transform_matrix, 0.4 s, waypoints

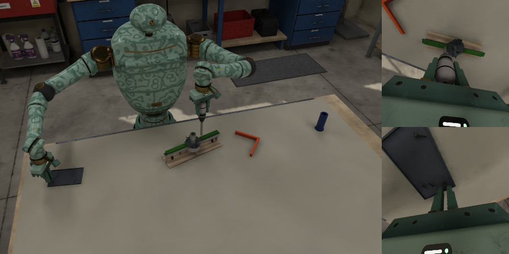R 497 -564 29, 1 0 -100, 93 -38 1, 9. L 468 163 239, 2 0 -100, 25 -97 1, 36. Base. Camera 1556 -194 1159, -72 20 -66, 27 96 0
right matrix: 0.379 0.925 0.006 0.497 0.925 -0.379 -0.003 -0.564 -0.001 0.007 -1.000 0.029; gripper: 0.009
left matrix: 0.968 0.252 0.015 0.468 0.252 -0.968 -0.004 0.163 0.013 0.008 -1.000 0.239; gripper: 0.036
base: 0.000 0.000 0.000

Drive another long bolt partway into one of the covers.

right matrix: 0.379 0.925 0.007 0.497 0.925 -0.379 -0.003 -0.563 -0.001 0.007 -1.000 0.029; gripper: 0.010
left matrix: 0.968 0.251 0.015 0.467 0.252 -0.968 -0.005 0.165 0.013 0.008 -1.000 0.238; gripper: 0.026
